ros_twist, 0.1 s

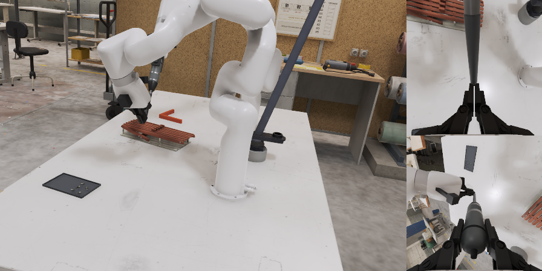R 397 126 356, -6 65 -76, 7 -76 -65, 35. L 390 290 201, -26 -42 -87, -96 17 21, 2. Camera -16 1429 593, 15 -93 -35, -97 -20 10

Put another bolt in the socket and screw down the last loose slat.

right_twist: {linear: {x: 0.000, y: 0.000, z: 0.000}, angular: {x: 0.00, y: 0.00, z: 0.00}}
right_gripper: {position: 0.020}
left_twist: {linear: {x: 0.009, y: 0.008, z: -0.018}, angular: {x: 0.00, y: 0.00, z: 0.00}}
left_gripper: {position: 0.000}
